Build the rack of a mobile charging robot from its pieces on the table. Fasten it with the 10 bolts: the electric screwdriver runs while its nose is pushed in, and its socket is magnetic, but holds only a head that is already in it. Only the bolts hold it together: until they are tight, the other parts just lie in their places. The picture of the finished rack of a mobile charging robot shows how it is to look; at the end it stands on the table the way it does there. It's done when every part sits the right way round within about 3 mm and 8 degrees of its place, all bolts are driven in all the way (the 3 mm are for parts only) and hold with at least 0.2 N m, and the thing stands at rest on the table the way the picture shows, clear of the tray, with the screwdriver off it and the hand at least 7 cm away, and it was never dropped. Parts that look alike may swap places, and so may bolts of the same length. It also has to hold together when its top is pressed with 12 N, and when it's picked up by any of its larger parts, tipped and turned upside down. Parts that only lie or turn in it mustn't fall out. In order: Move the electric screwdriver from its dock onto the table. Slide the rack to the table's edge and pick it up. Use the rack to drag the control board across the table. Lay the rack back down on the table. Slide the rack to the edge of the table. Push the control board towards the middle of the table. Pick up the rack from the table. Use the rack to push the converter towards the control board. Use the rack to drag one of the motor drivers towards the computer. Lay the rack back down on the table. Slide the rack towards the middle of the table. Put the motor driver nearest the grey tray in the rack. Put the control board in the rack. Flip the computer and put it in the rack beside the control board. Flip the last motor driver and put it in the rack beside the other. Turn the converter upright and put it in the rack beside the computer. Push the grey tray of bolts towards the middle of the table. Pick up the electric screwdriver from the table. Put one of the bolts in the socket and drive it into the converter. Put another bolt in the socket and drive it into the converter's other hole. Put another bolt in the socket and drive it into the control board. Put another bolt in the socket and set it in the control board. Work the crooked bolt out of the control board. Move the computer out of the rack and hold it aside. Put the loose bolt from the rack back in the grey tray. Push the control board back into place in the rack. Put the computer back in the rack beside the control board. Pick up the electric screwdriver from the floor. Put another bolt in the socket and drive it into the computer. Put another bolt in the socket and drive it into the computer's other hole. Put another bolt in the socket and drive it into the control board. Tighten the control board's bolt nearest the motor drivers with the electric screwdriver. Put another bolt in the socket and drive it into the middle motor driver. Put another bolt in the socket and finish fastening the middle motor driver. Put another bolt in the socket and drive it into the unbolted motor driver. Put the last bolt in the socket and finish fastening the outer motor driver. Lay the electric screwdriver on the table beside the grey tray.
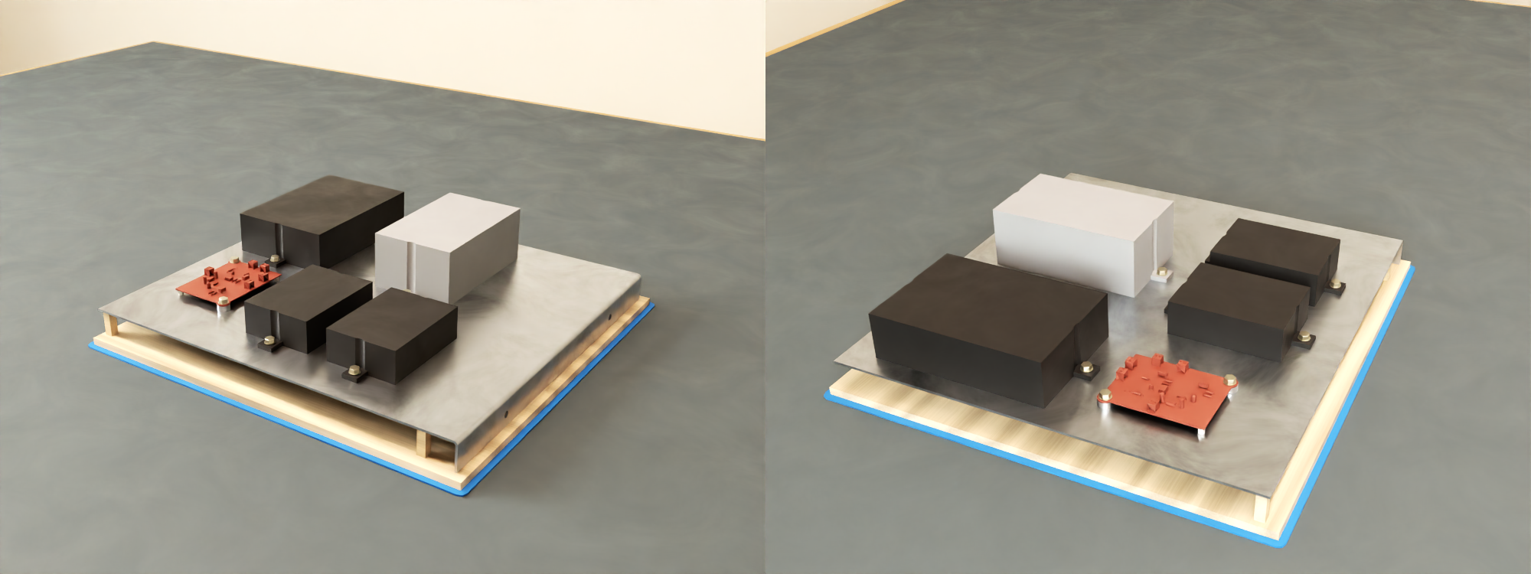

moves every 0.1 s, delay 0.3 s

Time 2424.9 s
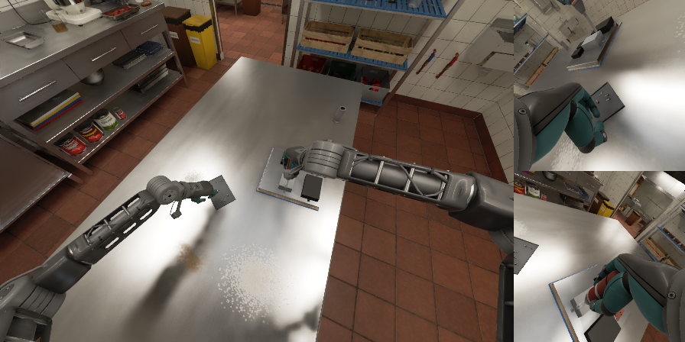C558 R530627331500600497480503598027t515526624i524567625m506568626r489543556e615567266 L446670323490599505416494445002t518465607i518441608m507456574r490460566e377612236 E501558

L494499520497481498500e507503510
L494499520497482498500
L494499518497484499500
L496498514498488499500
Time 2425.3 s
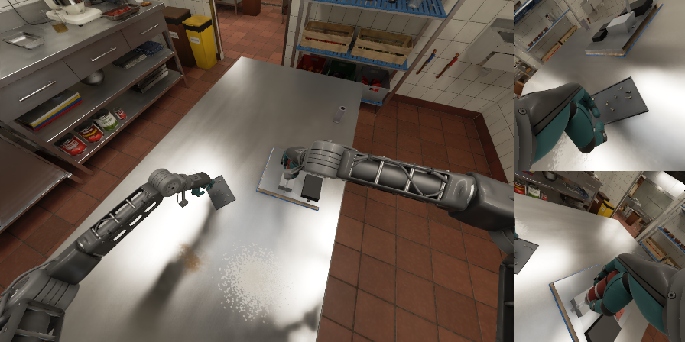C558 R529627331500600497480503598027t515526624i524567625m506568626r489543556e615567266 L444670331493600498434493425002t518465607i518441608m507456574r490460566e381614240 E501558

L498499509499492499500
hold
hold
hold
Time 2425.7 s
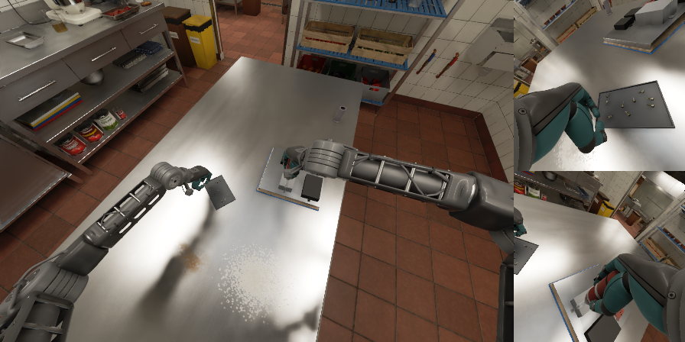C558 R530627331500600497480503598027t515526624i524567625m506568626r489543556e615567266 L442669338496600493450492414002t518465607i518441608m507456574r490460566e384615244 E501558

hold
hold
hold
hold
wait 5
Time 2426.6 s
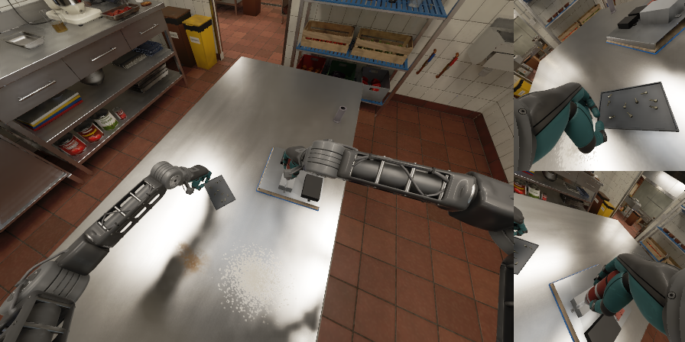C558 R529627331500600497480503598027t515526624i524567625m506568626r489543556e615567266 L442669338496600493452492413002t518465607i518441608m507456574r490460566e385615244 E501558

Rt502531489
hold
hold
hold
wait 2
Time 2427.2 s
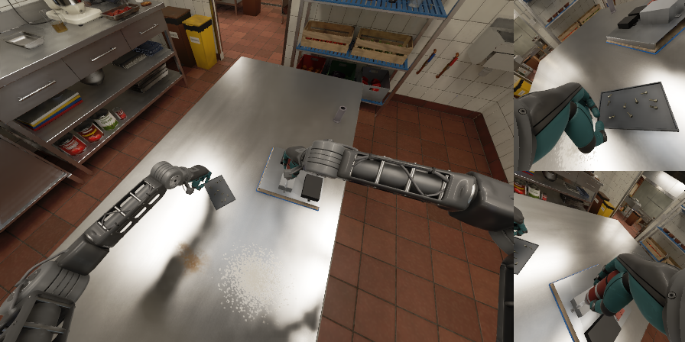C558 R529627331500600497480503598027t514526624i524567625m506568626r489543556e615567266 L442669338496600493452492413002t518465607i518441608m507456574r490460566e385615244 E501558

hold
Rt503531489
hold
hold
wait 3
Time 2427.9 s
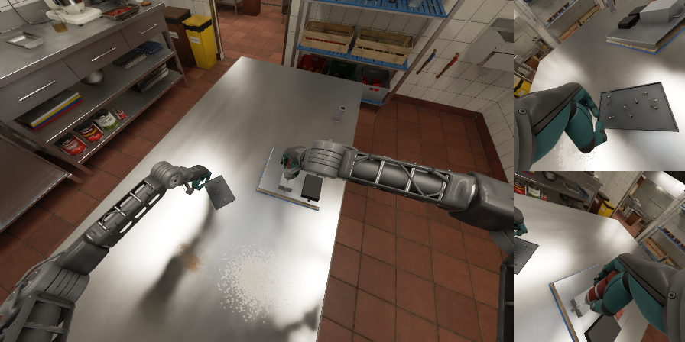C558 R529627331500600497480503598027t514526624i524567625m506568626r489543556e615567266 L442669338496600493452492413002t518465607i518441608m507456574r490460566e385615244 E501558

hold
hold
hold
hold
Rt504531489
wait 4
